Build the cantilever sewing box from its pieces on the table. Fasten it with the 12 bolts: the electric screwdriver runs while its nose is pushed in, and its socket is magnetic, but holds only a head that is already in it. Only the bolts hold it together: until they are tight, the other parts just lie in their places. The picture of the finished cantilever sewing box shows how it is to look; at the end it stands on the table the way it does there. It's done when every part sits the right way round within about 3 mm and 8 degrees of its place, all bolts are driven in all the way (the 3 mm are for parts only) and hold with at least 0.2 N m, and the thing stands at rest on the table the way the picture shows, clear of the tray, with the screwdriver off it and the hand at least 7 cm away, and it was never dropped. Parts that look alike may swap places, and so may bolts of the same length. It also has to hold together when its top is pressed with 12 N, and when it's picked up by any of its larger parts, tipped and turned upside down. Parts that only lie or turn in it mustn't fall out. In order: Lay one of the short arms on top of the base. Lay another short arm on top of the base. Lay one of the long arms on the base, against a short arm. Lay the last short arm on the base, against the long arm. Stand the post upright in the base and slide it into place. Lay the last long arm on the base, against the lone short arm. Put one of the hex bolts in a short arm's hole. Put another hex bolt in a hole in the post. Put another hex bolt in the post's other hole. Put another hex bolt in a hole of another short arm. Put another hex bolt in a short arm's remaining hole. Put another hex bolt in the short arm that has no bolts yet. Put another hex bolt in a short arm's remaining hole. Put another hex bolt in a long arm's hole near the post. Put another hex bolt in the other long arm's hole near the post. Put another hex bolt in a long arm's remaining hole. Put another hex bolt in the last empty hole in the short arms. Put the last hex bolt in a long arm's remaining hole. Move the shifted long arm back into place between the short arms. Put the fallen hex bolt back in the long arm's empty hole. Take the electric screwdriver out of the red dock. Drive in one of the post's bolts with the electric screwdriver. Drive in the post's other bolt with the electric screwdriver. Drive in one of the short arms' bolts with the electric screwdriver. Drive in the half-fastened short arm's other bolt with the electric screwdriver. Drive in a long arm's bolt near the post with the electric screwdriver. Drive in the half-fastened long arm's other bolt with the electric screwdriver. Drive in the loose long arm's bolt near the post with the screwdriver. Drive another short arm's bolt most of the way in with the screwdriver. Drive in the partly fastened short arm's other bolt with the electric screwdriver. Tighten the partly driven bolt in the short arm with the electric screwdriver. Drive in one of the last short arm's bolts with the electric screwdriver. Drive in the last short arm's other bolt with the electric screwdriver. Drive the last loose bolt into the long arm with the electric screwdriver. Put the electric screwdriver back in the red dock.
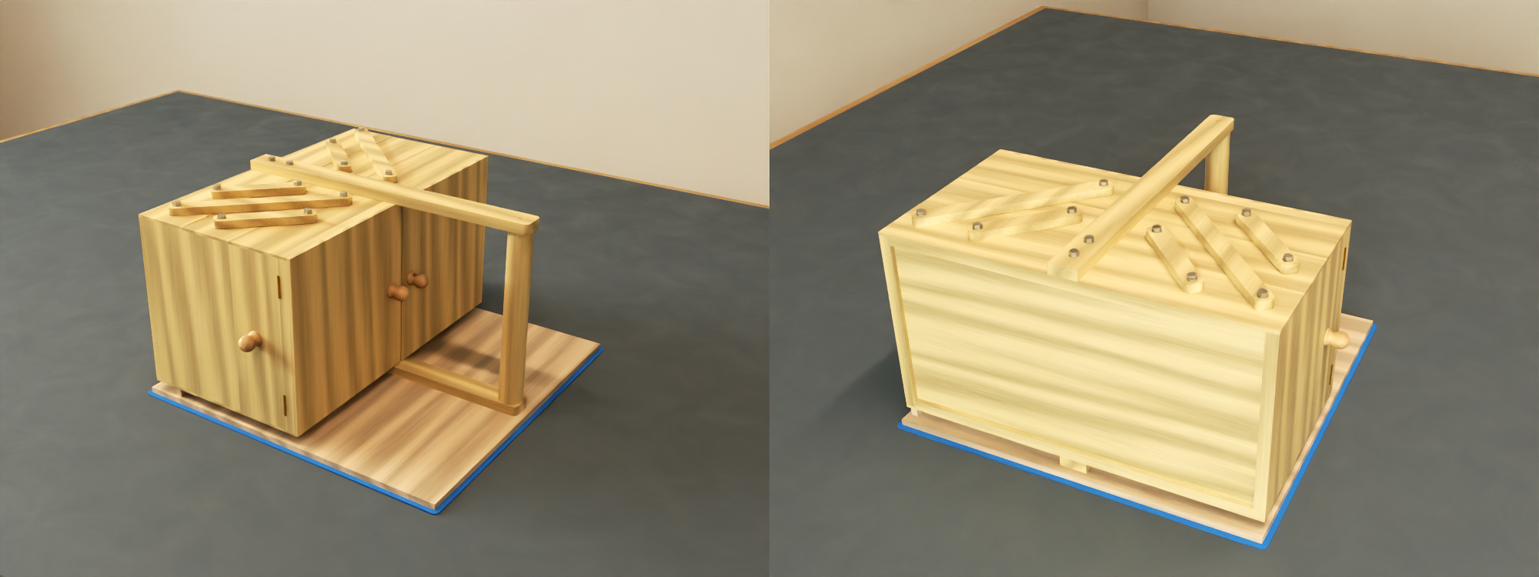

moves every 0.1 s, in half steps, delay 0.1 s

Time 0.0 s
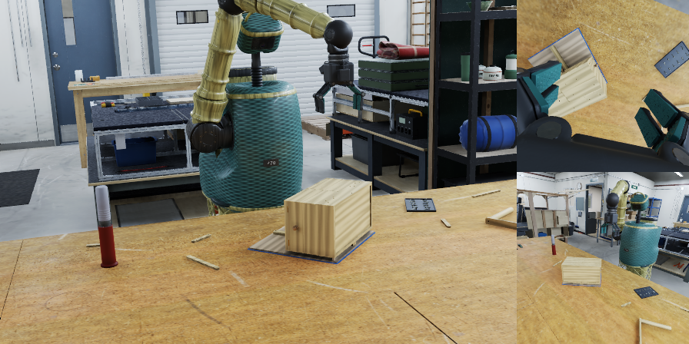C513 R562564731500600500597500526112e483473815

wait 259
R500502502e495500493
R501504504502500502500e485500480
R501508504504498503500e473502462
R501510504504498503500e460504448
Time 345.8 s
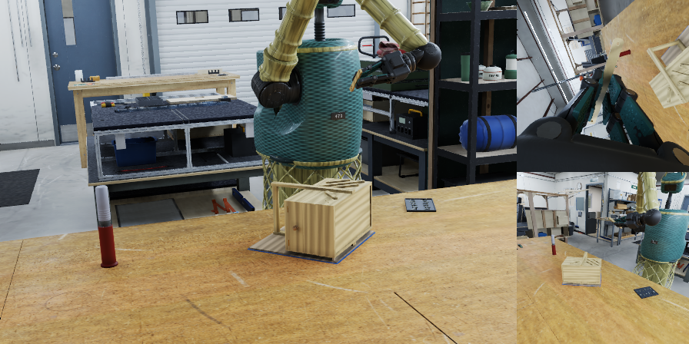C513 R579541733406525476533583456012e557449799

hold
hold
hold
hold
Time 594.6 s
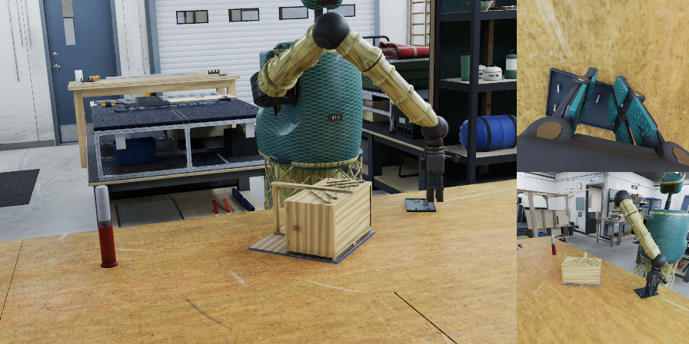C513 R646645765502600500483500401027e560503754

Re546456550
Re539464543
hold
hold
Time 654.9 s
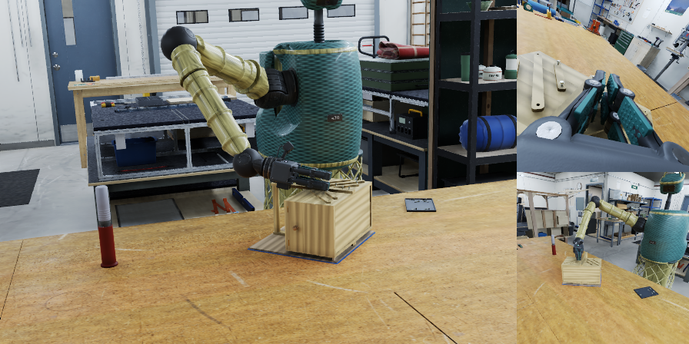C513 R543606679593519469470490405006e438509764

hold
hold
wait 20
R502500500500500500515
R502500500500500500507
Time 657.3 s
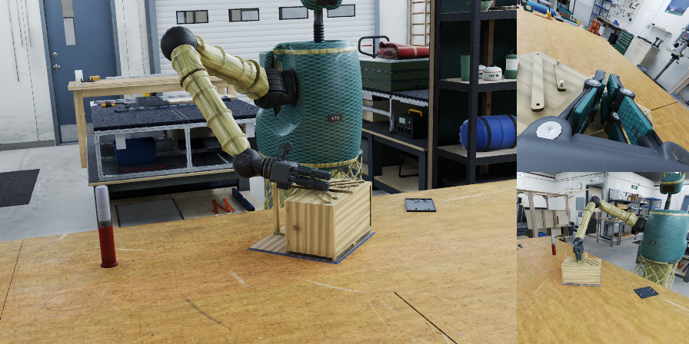C513 R543606679593519469470490405006e438509764

hold
hold
R500498502
hold
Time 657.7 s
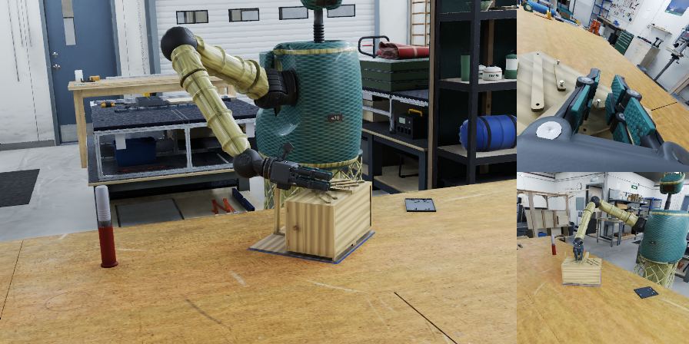C513 R543606679593519469470490405013e438509764

hold
hold
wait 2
R502496500
R502492500
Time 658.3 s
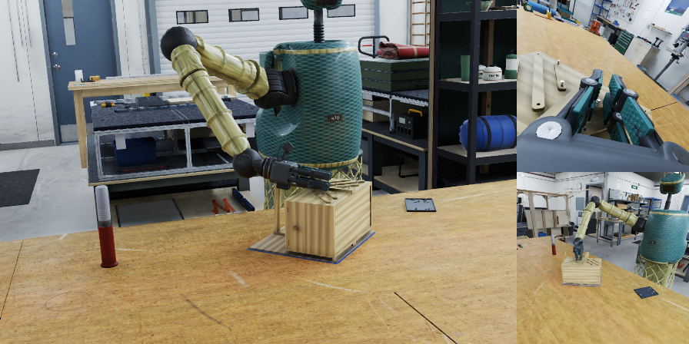C513 R543606679593519469470490405013e438509764

R507486505500500502500
R515480512501500506500
R528474520503500510500
R540474530504502515500
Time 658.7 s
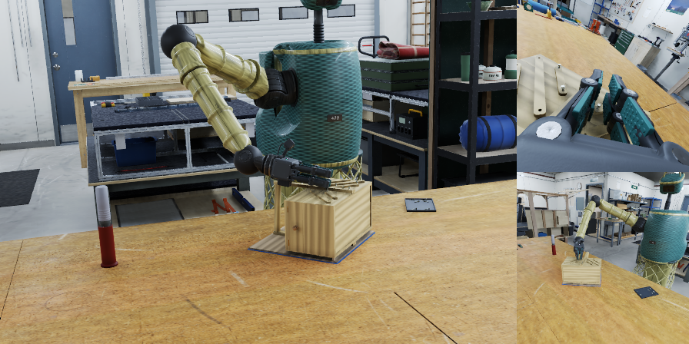C513 R545603680593521469471489405013e439506766

R553476539504502519500
R566482549505502523500
R574488552507502527500
R578496555508502529500e550446505
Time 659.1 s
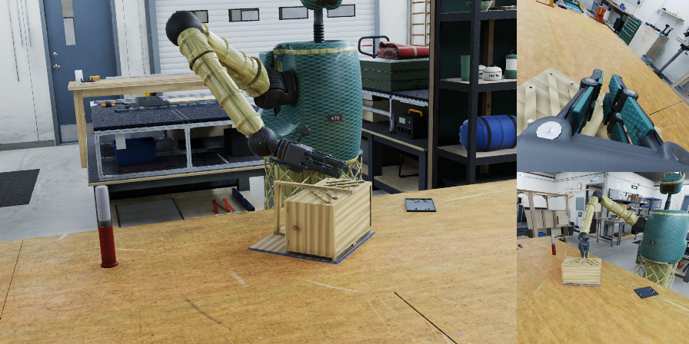C513 R555599688589533468471488405013e444496768

R578498555508502529504
R575500556508502529500
R572500552507502527500
R565502545505502523500e567458497
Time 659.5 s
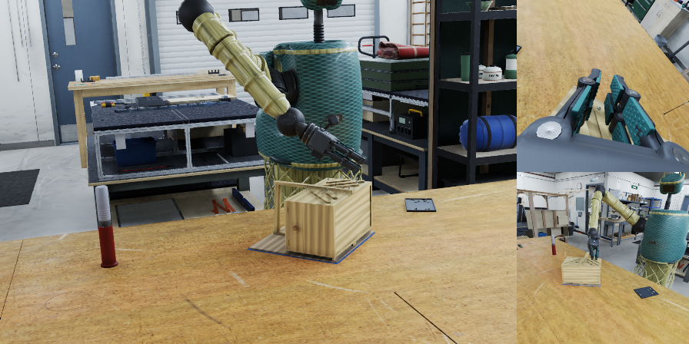C513 R571598699579553469471488405017e455485769

R557504540506502519500e602434503
R555506540506500519500e636418512
R553512539506500519500
R549518539506502519505
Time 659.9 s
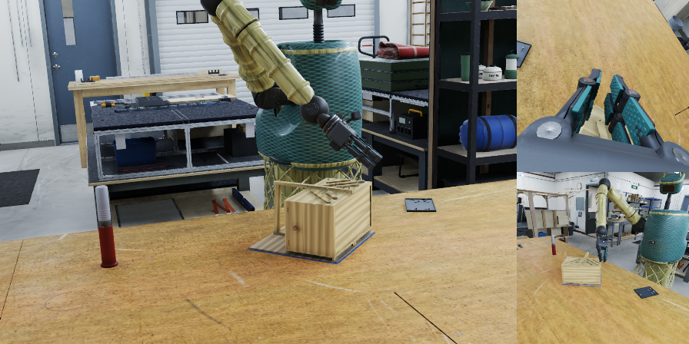C513 R584599708569566471472487405017e476472769

R549528541505502521500
R558536546505502525510
R566542549507502525500
R568546549507502525500
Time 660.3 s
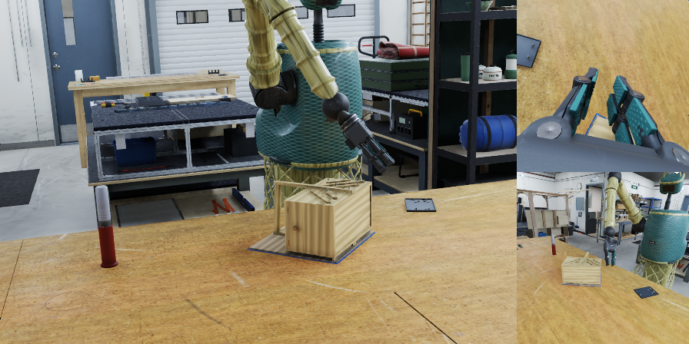C513 R595605717558577473473487405028e508461774

R562550551507502525500e643498529
R558550552507502525500e630506527
R562546553507502525500
R564544547507502523500
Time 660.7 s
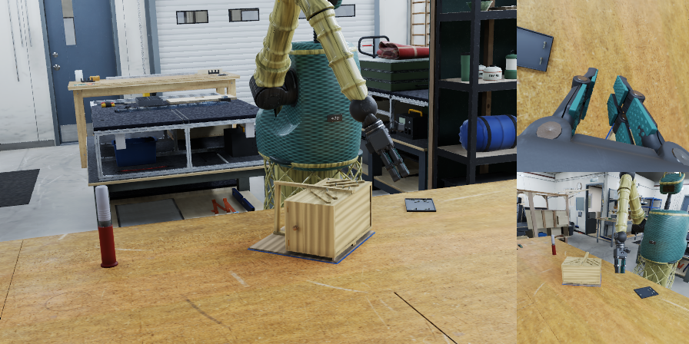C513 R609616728542588477474487404027e538461779

R562546547507500523500
R564548551507500523500
R567548557507502523500
R569550556507502523500
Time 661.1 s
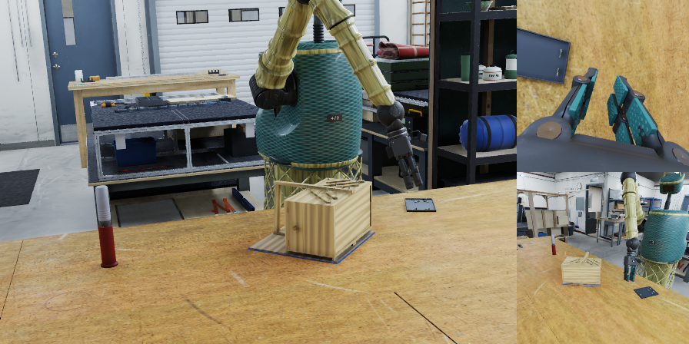C513 R622626738526595481475487404027e547470773

R564550549507500523500e557566469
R559546544507500521500e545572464
R551542539506502519500e533572462
R542536534504502515500e527566465
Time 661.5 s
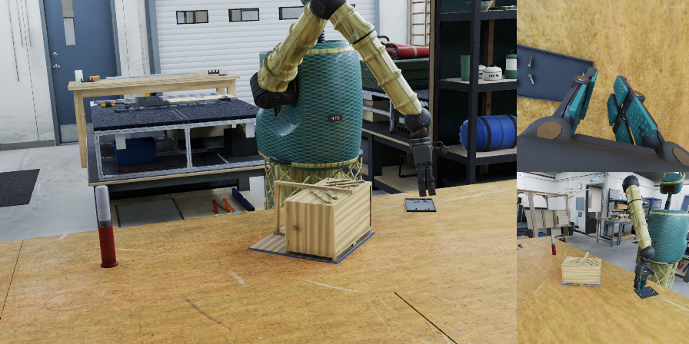C513 R636636749508599486477488403027e560483767

R529532522503500510500e522552475
R519526513503500506500e515540482
R511520508e504532482
R506510501500500500500e494522483
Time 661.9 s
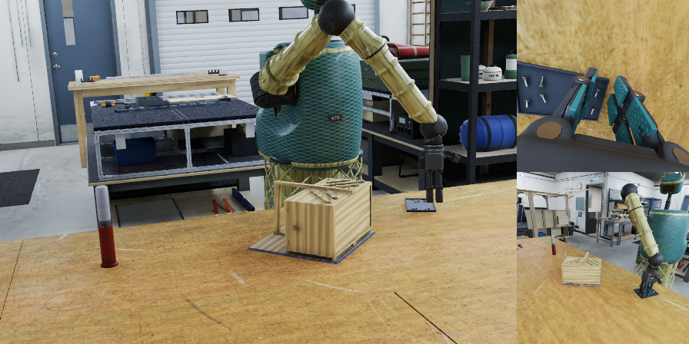C513 R643643754499599488477489403027e565495761

R500504498
hold
hold
hold
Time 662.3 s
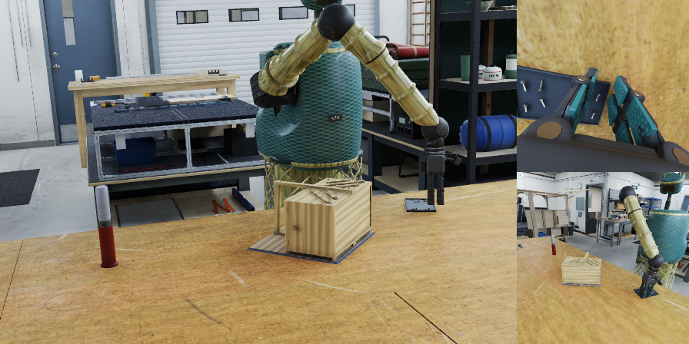C513 R644645754499599488477489403027e564498759

hold
hold
R500500500
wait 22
R500500500500500500495
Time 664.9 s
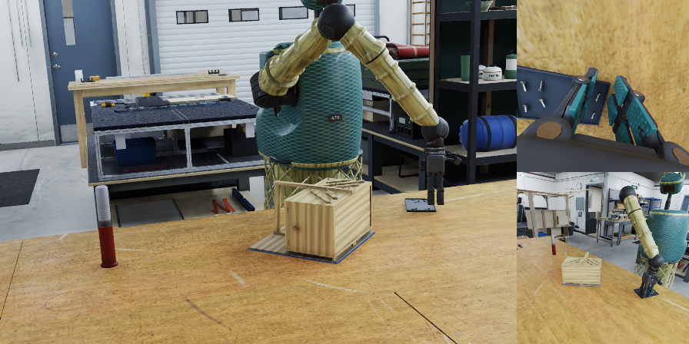C513 R644645754499599488477489403027e564498759

R500502500500498500500
R502506500500496500489
R502508498500496500500
R500508498500494500500
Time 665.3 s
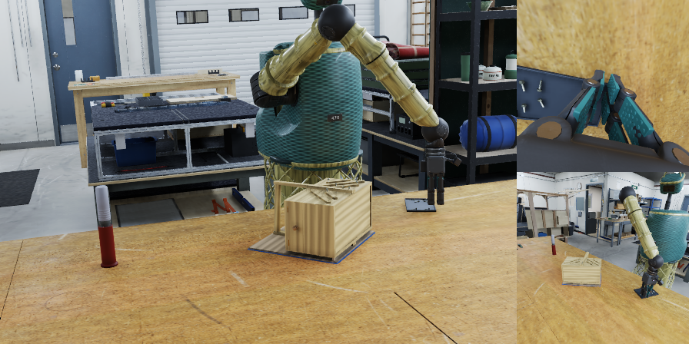C513 R644645754499599489479489403010e564498759

R500508498500494500500
R500510498500496500500
R502512500
R502512502500498500500
